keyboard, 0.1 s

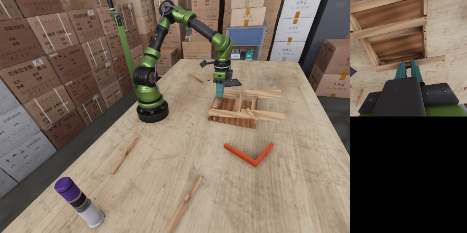R 175 390 677, 0 100 -1, -41 -1 -91, 17. Camera 504, -6 60 80, 100 10 0

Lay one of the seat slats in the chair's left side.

> d2 f3 w7 x16
